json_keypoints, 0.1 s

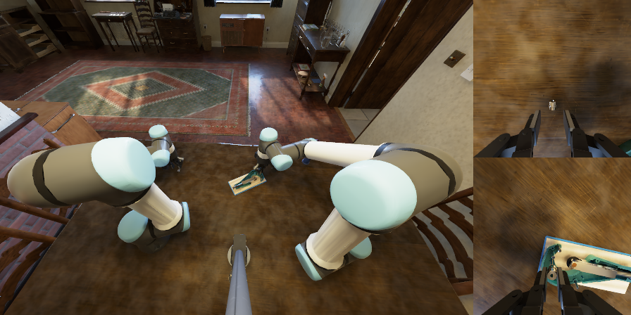R 433 -106 84, -1 0 -100, -67 74 0, 14. L 438 409 70, 0 1 -100, 1 100 1, 35. Camera -85 5 857, 61 4 -79, 6 -100 0
{"right": {"points": [434.0, -105.6, 203.8, 444.6, -118.6, 83.8, 421.7, -93.2, 83.9]}, "left": {"points": [437.9, 408.0, 190.1, 438.6, 436.2, 70.3, 438.1, 381.6, 69.9]}}

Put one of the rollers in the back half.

{"right": {"points": [434.0, -105.5, 200.8, 439.9, -113.3, 80.8, 426.5, -98.5, 80.8]}, "left": {"points": [437.5, 408.3, 190.1, 438.3, 436.3, 70.3, 437.8, 381.7, 69.9]}}
